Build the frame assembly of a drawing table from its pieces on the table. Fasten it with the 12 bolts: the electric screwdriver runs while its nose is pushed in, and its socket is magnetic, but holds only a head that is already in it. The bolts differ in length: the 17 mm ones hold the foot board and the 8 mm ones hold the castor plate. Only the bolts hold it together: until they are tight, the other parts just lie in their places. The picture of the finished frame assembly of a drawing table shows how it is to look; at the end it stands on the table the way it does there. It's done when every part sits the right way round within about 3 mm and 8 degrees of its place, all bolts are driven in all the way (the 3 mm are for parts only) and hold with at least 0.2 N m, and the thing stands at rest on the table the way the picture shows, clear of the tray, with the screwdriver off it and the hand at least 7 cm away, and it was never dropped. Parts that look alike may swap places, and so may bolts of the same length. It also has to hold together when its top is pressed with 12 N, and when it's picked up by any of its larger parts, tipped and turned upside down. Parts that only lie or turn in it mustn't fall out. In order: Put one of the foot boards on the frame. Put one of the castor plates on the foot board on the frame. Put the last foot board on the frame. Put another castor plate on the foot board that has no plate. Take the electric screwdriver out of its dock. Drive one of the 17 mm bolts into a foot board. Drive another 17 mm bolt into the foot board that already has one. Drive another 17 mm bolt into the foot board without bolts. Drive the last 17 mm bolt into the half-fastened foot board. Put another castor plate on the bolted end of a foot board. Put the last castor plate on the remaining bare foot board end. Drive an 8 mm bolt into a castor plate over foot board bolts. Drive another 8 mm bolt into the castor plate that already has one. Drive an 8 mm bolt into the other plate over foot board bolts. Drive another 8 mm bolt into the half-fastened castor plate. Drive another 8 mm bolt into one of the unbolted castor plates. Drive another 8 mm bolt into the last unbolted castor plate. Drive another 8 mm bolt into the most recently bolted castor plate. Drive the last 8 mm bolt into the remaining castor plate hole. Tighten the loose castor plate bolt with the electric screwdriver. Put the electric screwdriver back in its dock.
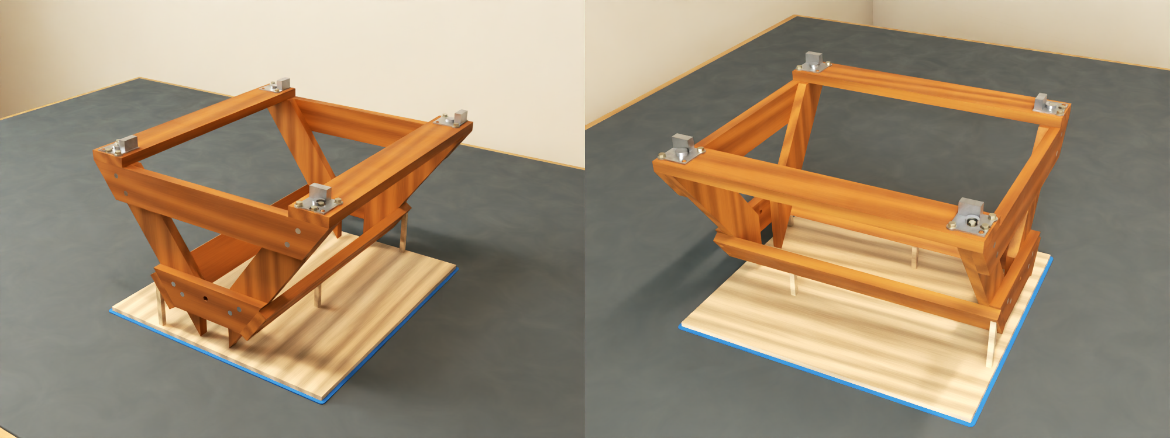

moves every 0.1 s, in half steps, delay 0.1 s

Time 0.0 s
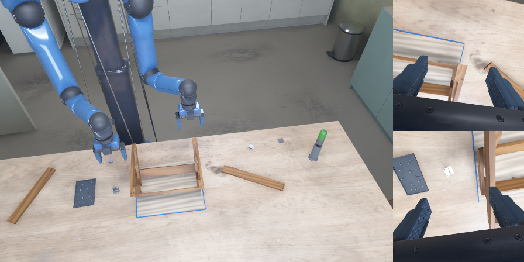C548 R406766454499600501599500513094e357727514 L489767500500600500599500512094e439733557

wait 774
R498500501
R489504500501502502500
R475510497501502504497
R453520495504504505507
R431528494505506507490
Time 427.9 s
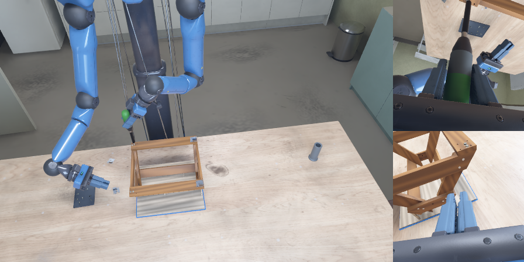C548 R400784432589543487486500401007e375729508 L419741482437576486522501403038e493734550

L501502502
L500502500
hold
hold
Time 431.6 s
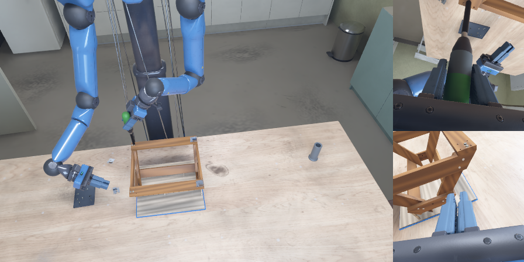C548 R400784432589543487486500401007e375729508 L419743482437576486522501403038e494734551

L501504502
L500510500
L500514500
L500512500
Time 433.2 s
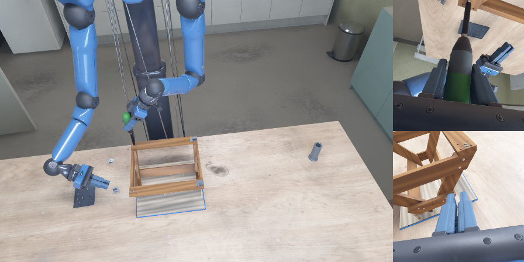C548 R400784432589543487486500401007e375729508 L419744482437576486522501403038e494734551

hold
hold
hold
hold
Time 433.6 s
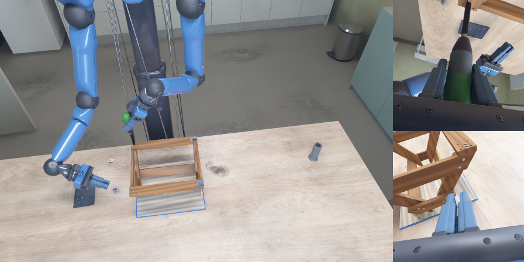C548 R400784432589543487486500401007e375729508 L419744482437576486522501403038e494734551

L500512500
L500510500
hold
hold
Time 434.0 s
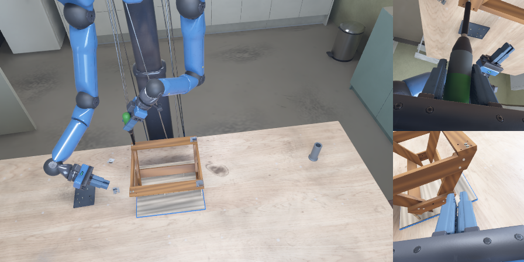C548 R400783432589543487486500401007e375729508 L419744482436576486522501403038e494734551

hold
hold
hold
L500510500
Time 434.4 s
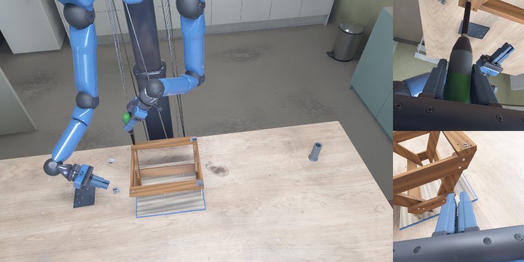C548 R400784432589543487486500401007e375729508 L419744482437576486522501403038e494734551

hold
hold
hold
hold
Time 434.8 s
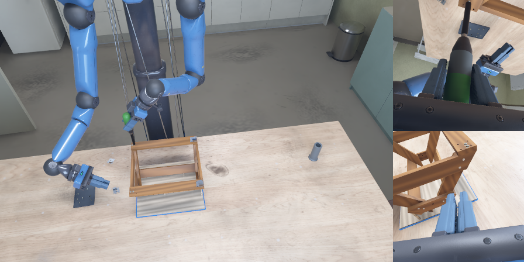C548 R400784432589543487486500401007e375729508 L419744482436576486522501403038e495734552

hold
hold
hold
hold
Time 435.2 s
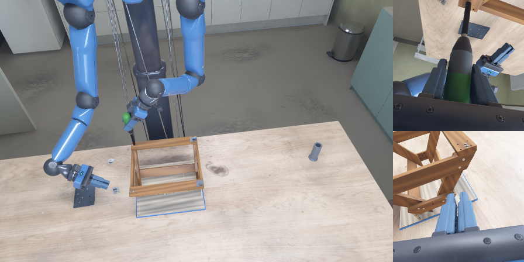C548 R400784432589543487486500401007e375729508 L419744482436576486522501403038e495734552

hold
L500510500
hold
hold
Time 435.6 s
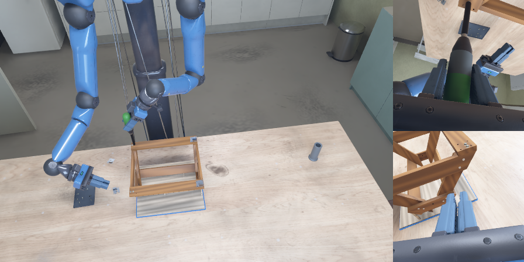C548 R400784432589543487486500401007e375729508 L419745482436576486522501403038e495734552

hold
hold
hold
hold
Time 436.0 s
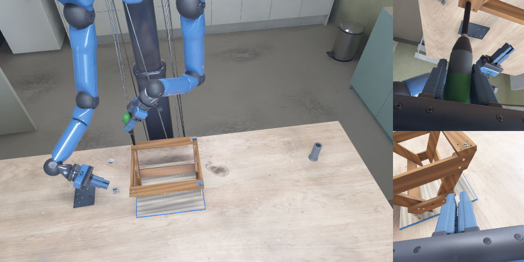C548 R400784432589543487486500401007e375729508 L419745482436576486522501403038e495734552

hold
hold
L500510500
hold
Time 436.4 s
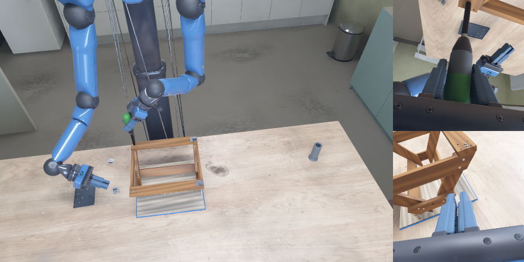C548 R400784432589543487486500401007e375729508 L419745482436576486522501403038e495734552

hold
hold
hold
hold
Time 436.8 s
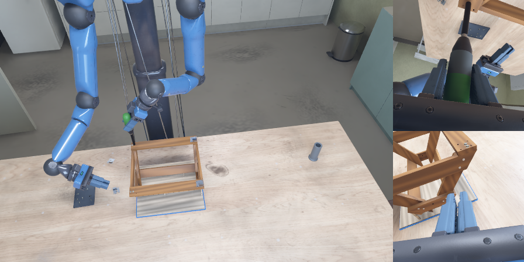C548 R400784432589543487486500401007e375729508 L419745482436576486522501403038e495734552

hold
hold
hold
hold
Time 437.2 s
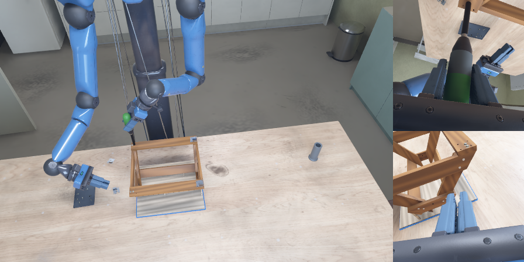C548 R400784432589543487486500401007e375729508 L419745482436576486522501403038e495734552

hold
hold
L500510500
hold
